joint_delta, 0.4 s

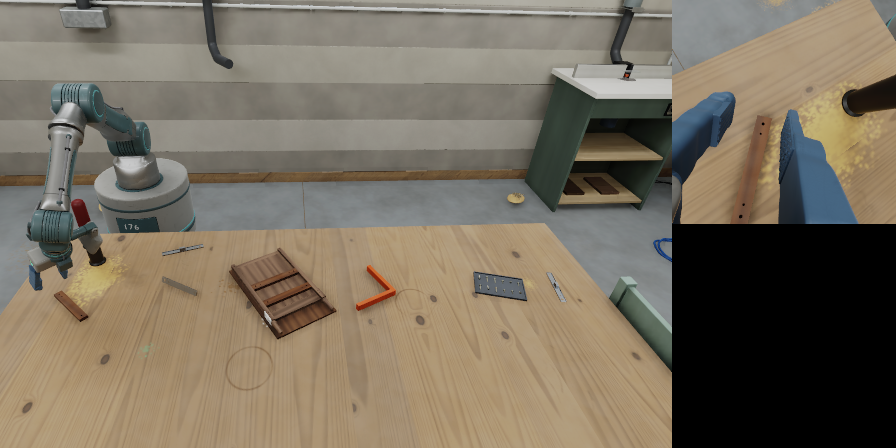R joints -2 47 77 -19 80 -34, 602 -58 830, -36 -34 -87, -69 72 1, 52. Torso joints 55. Base. Camera 1591 582 1654, -82 10 -56, 10 99 3

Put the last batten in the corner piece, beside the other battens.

R549512442626548557488
